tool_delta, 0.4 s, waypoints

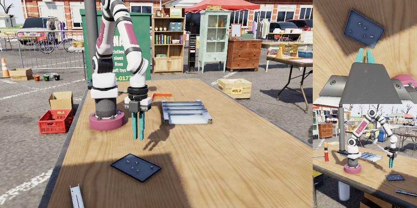R -63 364 732, -1 100 -4, -95 0 30, 11. Camera 455, 0 32 95, 100 0 0

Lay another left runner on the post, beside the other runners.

R663543519501498450500
